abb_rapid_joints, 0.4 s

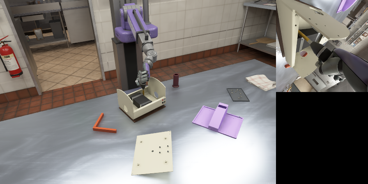R joints 6 71 92 -89 -37 4, 721 -223 170, 16 -97 -16, 95 20 -25, 0, tips 37 65 102, 19 31 75, 6 29 74, -8 26 68, -20 28 64. Torso joints 692. Base. Camera 1656 -504 711, -81 26 -53, 34 94 -6
MoveAbsJ [5.6,70.9,92.3,-88.6,-36.5,4.4], vmax, fine, tool0;
g_MoveTo 0.0;
Set_thumb [36.7,65.1,102.1];
Set_index [18.9,31.2,75.2];
Set_middle [6.1,28.6,73.9];
Set_ring [-8.4,26.0,68.4];
Set_little [-19.8,28.5,64.4];
Set_torso [691.8];
Set_base [0.0,0.0,0.0];

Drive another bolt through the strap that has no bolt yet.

MoveAbsJ [5.6,70.9,93.9,-88.7,-36.5,4.4], vmax, fine, tool0;
Set_thumb [34.0,74.9,95.5];
Set_index [19.9,31.0,52.0];
Set_middle [6.2,29.6,72.9];
Set_ring [-9.3,28.9,53.4];
Set_little [-15.6,28.8,60.6];
Set_base [-0.1,0.0,0.0];
